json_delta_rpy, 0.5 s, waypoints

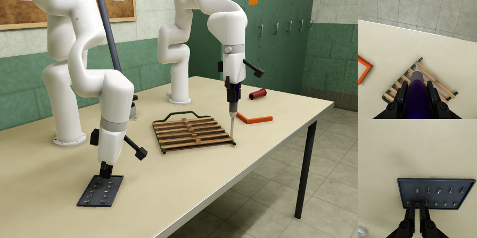R 446 -410 53, -22 -14 -97, 63 -78 -3, 8. L 572 72 200, 6 0 -100, 17 -98 1, 36. Camera 1127 -812 512, -64 68 -37, 73 68 -2

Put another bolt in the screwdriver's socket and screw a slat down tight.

{"right": {"position": {"x": 0.4, "y": 1.5, "z": -13.2}, "rotation": {"roll": 0.0, "pitch": 0.3, "yaw": -1.3}, "grip": 0.10}, "left": {"position": {"x": 21.4, "y": 29.9, "z": -4.4}, "rotation": {"roll": -9.6, "pitch": 6.3, "yaw": -0.7}, "grip": 0.00}}
